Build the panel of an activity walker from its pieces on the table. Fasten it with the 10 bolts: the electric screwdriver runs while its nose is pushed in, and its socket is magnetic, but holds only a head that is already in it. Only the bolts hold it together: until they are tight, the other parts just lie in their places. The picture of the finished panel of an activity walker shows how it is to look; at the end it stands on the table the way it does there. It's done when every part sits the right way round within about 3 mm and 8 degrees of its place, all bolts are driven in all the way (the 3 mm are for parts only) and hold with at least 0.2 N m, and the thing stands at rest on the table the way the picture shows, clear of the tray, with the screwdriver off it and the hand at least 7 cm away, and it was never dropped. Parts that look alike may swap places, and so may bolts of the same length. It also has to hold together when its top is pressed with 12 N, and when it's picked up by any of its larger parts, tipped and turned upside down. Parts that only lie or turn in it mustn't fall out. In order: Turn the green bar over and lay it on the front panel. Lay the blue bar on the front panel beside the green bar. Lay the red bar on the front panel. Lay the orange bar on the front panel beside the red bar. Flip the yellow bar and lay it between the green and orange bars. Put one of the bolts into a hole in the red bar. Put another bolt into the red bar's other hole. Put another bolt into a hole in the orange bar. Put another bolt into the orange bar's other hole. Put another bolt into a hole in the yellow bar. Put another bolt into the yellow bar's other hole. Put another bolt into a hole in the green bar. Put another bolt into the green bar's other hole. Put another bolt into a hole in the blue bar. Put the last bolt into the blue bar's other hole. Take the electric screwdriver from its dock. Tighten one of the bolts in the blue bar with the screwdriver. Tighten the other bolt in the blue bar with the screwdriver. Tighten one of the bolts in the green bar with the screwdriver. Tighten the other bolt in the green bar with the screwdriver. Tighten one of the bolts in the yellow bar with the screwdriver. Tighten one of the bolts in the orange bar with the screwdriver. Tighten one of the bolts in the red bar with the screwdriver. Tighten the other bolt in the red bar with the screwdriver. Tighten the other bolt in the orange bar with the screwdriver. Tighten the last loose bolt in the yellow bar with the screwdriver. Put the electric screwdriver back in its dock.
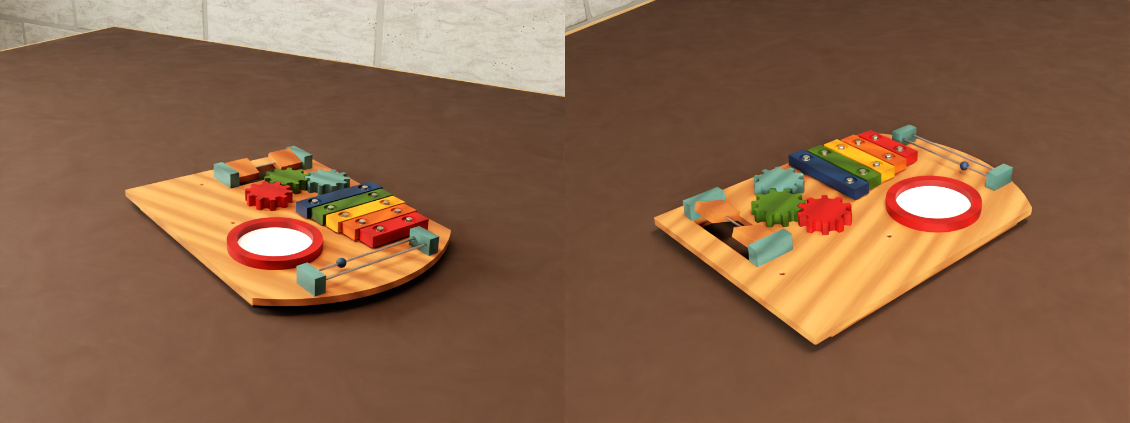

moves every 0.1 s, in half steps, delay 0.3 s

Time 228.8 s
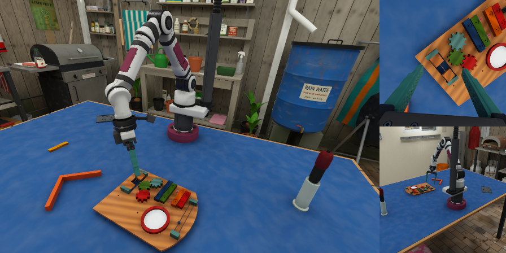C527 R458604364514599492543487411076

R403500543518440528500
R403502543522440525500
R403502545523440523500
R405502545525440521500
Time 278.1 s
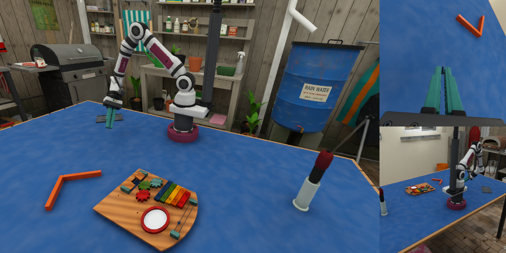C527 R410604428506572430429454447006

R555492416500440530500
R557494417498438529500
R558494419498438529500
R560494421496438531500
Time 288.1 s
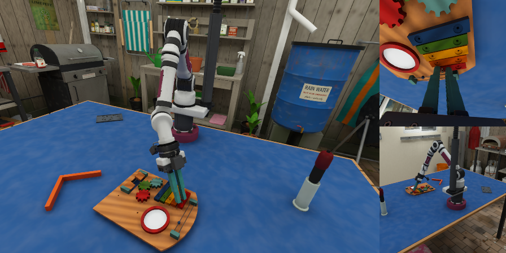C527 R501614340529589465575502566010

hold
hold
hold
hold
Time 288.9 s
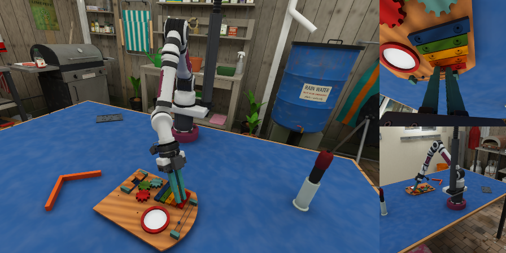C527 R501614340529589465575502566010

hold
hold
hold
hold
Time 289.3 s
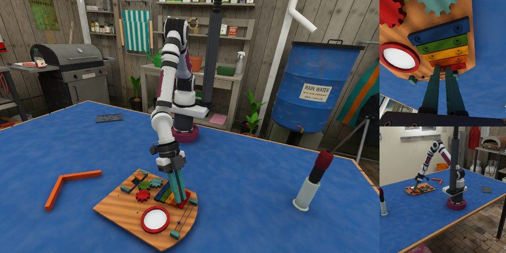C527 R501614340529589465575502566010

hold
hold
hold
hold
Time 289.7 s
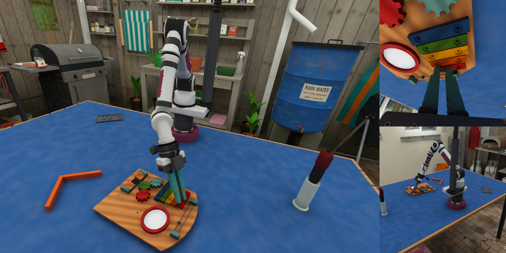C527 R501614340529589465575502566010

hold
hold
hold
hold
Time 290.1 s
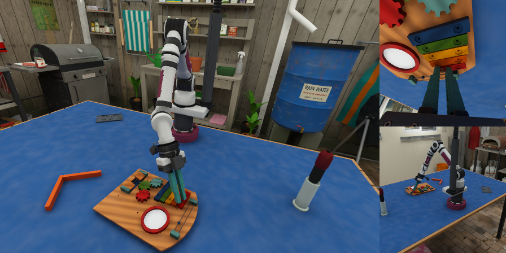C527 R501614340529589465575502566010

hold
hold
hold
hold
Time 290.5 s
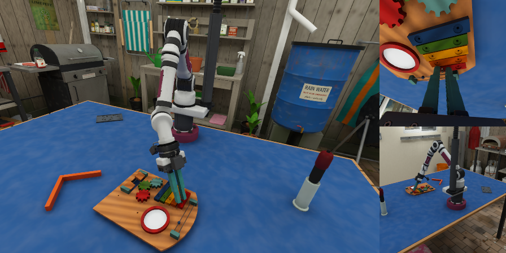C527 R501614340529589465575502566010

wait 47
R498496500
R498490502
R493480507502504498500
R483472510503510495500
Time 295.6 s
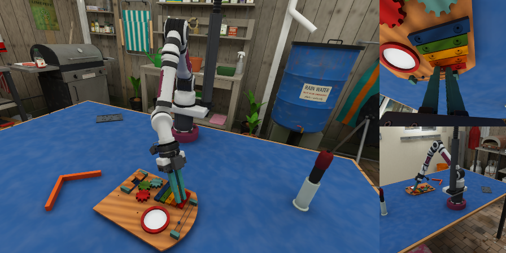C527 R501614340529589465575502566010

R466470519507520491500
R449470527510532486500
R434478535514544482500
R423488543517554477500
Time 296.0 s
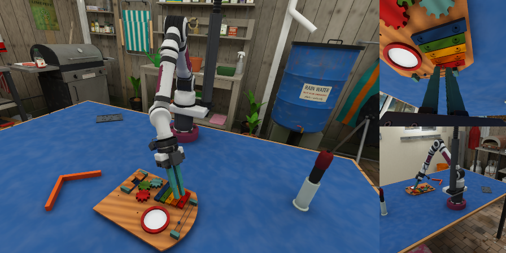C527 R499609341529589465577500563010

R418494548519558475500
R416494552519560475500
R417496556517560476500
R419498557517560476500
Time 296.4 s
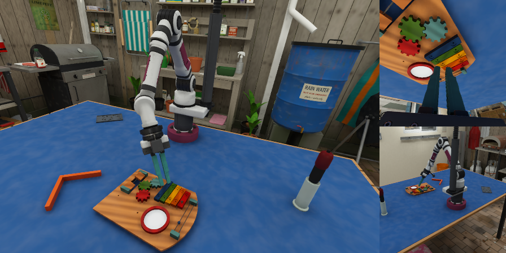C527 R486604349530588464592484536010

R421498559517562474500
R423498559515562474500
R426500561513562474500
R426500565513562474500
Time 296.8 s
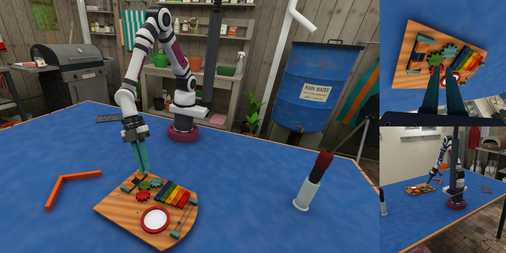C527 R468603360530587461593463490010

R428500566512560472500
R431502568510560472500
R433502568508562473500
R433502570508562471500
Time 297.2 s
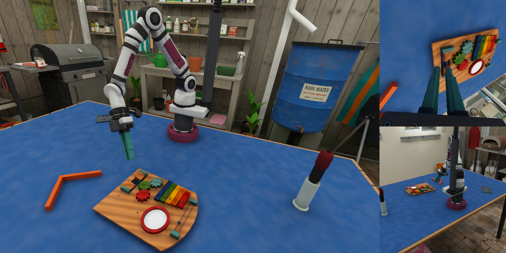C527 R451602374528584454568449448010

R435502573506562471500
R438502575504562471500
R438504577502560471500
R436506579502560469500
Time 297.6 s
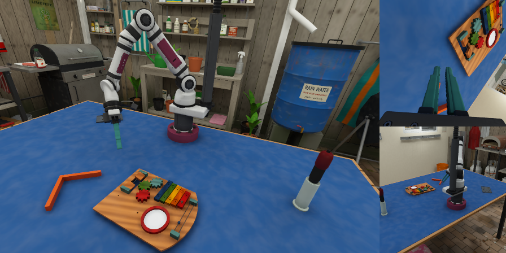C527 R437602389525581447526442423010

R438506581500560470500
R441506583498560472500
R443506586496560472500
R443506588496560470500
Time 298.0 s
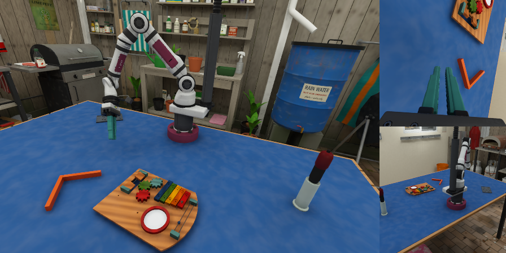C527 R423603405516577438476442422010

R448508590494558471500
R450510590492556473500
R454510591491554475500
R456510595491552475500
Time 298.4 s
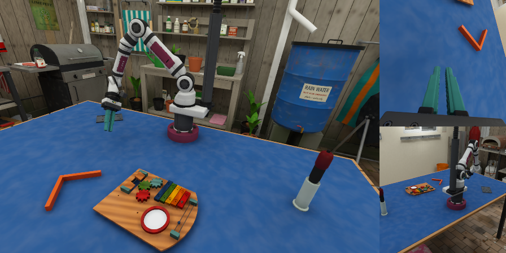C527 R411603424504572431433450445010

R457512597489552475500
R459514596487550476500
R463514598487548476500
R467512601487548478500
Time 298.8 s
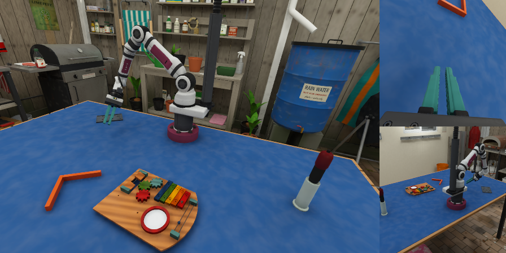C527 R401605444489567427409464480010

R469512601485548480500
R473516601483544480500
R478522590486538484500
R484526573490532487500
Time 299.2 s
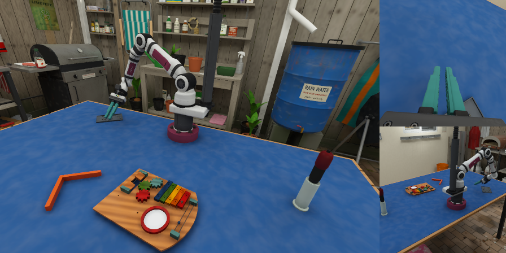C527 R393608465475562426403481517010

R489526550493524491500
R494524531495514495500
R496520517
R499514506
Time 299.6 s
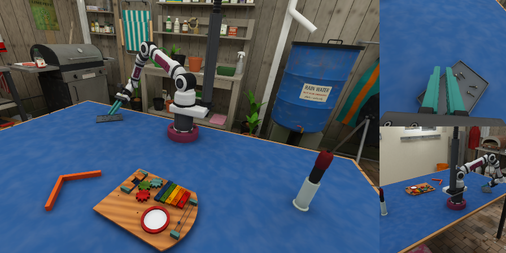C527 R388612484462558428411497545010

R500508500502502500500
hold
hold
hold
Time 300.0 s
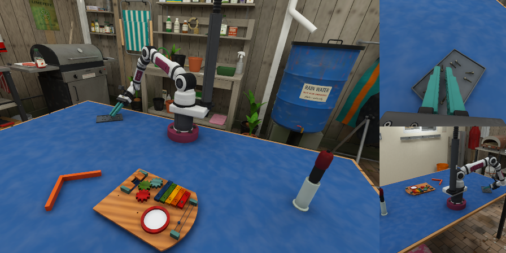C527 R387616488459557429413501550010

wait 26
R500502498
R500504498
R497506494
R495510491
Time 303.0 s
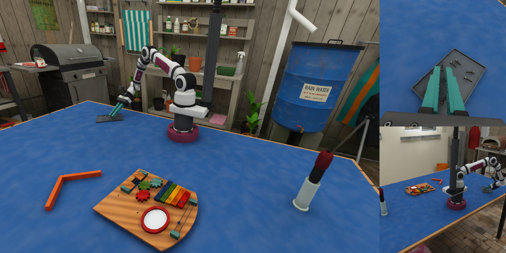C527 R387616488459558429414500551010

R495512491
R495512491
R495510493
R497506494
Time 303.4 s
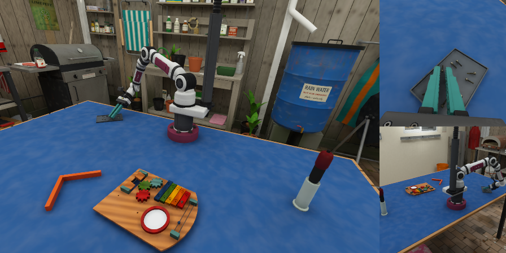C527 R386618487459557429414500551010

hold
R500502498
R500502498500500500500
hold
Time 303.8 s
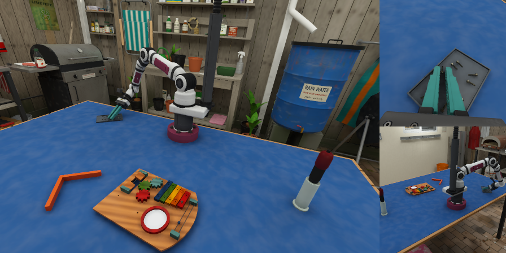C527 R386619485459557429414500551010

hold
R500502500500500500490
hold
hold
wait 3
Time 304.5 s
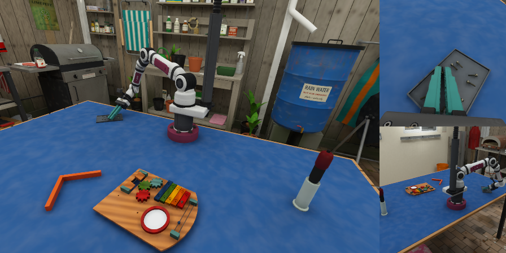C527 R385619485458557429414500551006

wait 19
R502498500
R502492500
R501482492502498502500
R503470479503492504500
R511464460507484507500
R516466439510474511500
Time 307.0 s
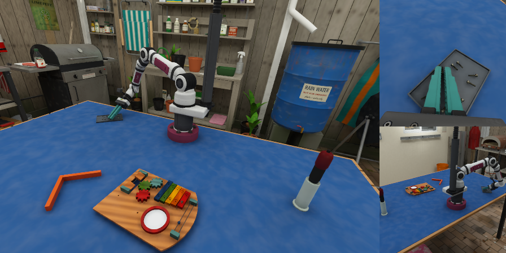C527 R386619485458557429414500551006

R521470420512464515500
R528476409515458518500
R533482403515454520500
R535484400515452520500
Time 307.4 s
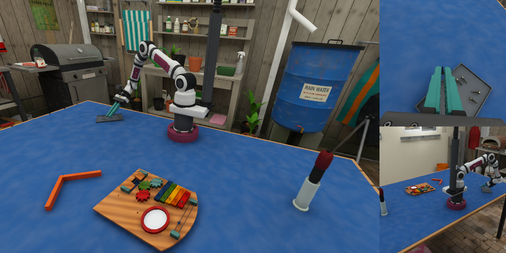C527 R388612477463559428409493541006

R539484402513450522500
R543484401511448525500
R547488403511448525500
R550490406511446525500
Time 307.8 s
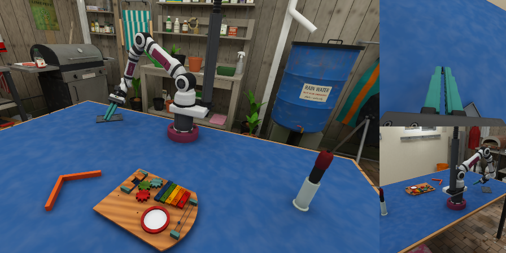C527 R394607456477564427403476508006

R554490408509444525500
R556490408508442527500
R558490409506442527500
R561492411506440527500
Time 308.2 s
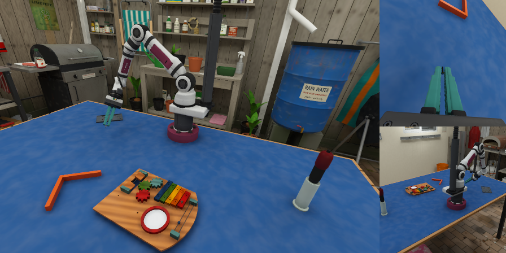C527 R404605435493569428414459469006

R563492413504438530500
R563492417502438530500
R566494420500438528500
R568496420498436529500
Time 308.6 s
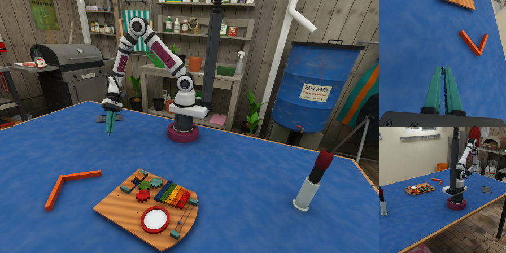C527 R417603416509574433445447435006

R568496424496436529500
R569496430496438529500
R570496434494438529500
R572498436492436527500
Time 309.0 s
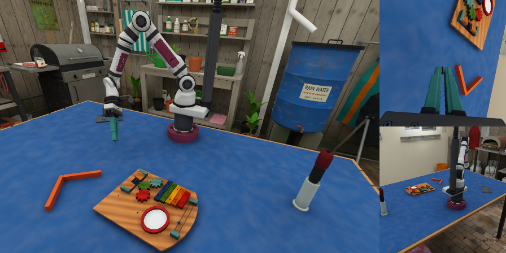C527 R431602398521578442493442419006

R572500438490436528500
R573500440489436526500
R573498442487436526500
R575498443485436526500
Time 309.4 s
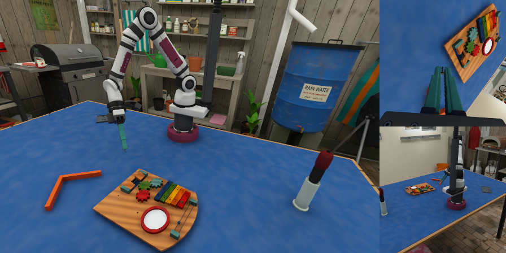C527 R446601383528582451543443429006

R577500445485438526500
R577500445485438524500
R578502447483436524500
R580504451481436523500
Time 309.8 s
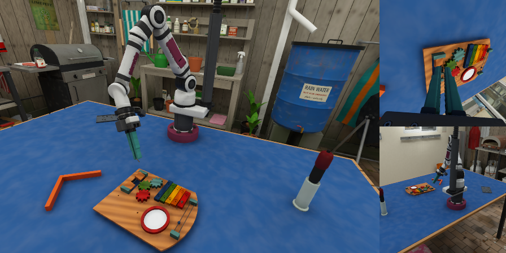C527 R462601371533585459580452464006

R583504454481438523500
R585504456481438523500
R583506458481440521500
R577508461480442519500
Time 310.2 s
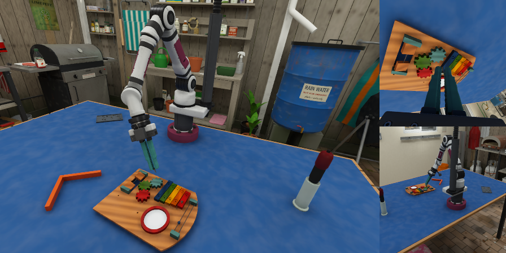C527 R479602360534588465594468510006

R566516469482452517500
R549524477487466512500
R530528486493478505500
R513526492496490503500
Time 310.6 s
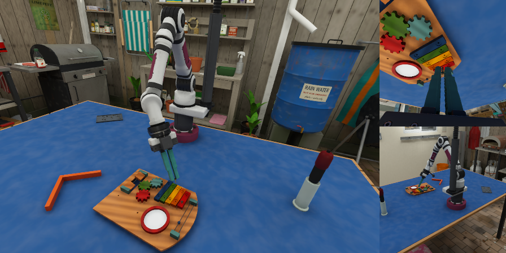C527 R497604351534589469583488554006

R504520497
R500512500498500500500
R500506500
hold
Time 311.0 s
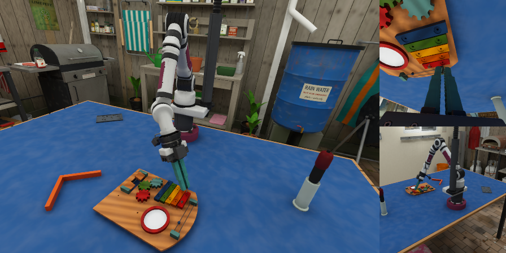C527 R504609348534589470573496569006

hold
hold
hold
hold
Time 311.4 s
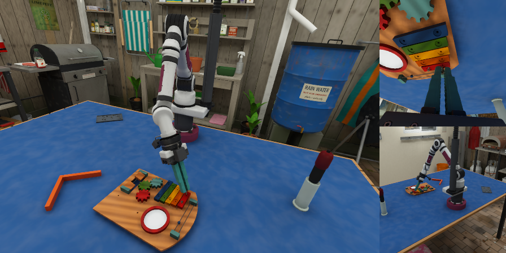C527 R504611348534589469573497569006

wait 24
R500504500
R500506500
R500506500
R500506500
R502506500
R502506500
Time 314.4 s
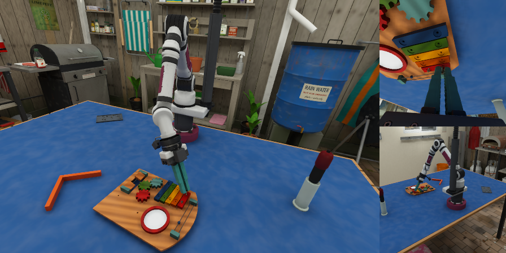C527 R504612348534589469573497569006

hold
hold
hold
hold
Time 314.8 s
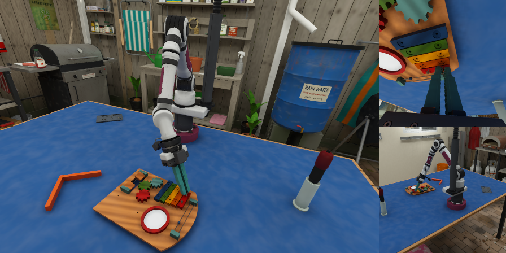C527 R504613348534589469573497569006

hold
R500502500
R500504500
hold
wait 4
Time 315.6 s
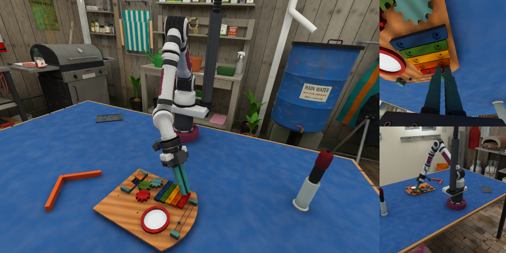C527 R504613348534589469573497569006

R500500500500500500509
hold
R500500500500500500514
R500500500500500500504
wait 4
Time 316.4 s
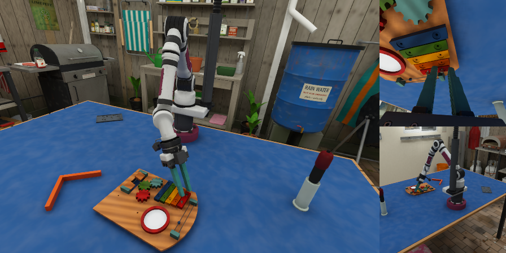C527 R504613348534589469573497569018

hold
hold
hold
hold
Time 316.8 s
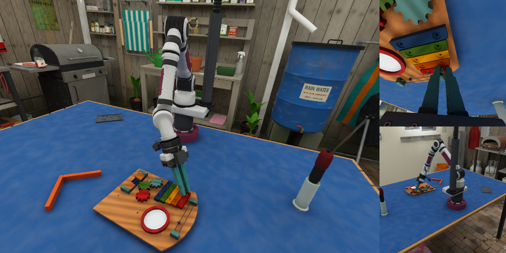C527 R504613348534589469573497569010

hold
hold
hold
hold
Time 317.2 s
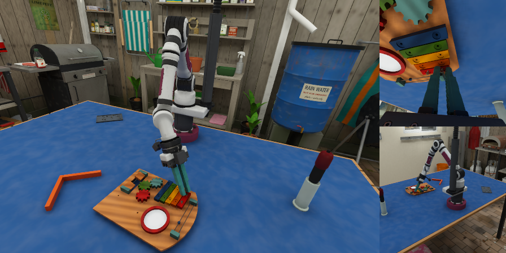C527 R504613348534589469573497569010

hold
hold
hold
hold
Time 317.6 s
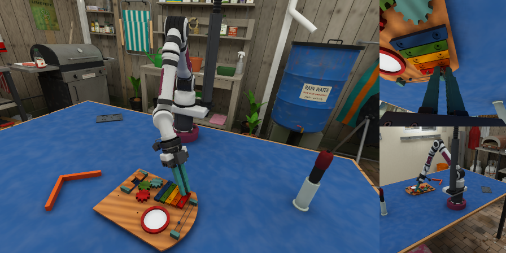C527 R504613348534589469573497569010

hold
hold
hold
hold
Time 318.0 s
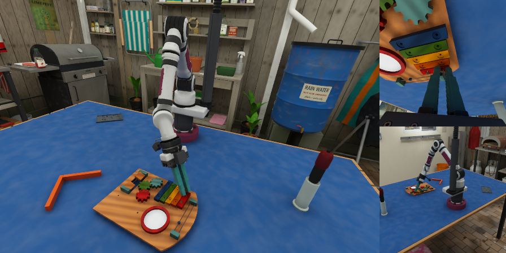C527 R504613348534589469573497569010

hold
hold
hold
hold
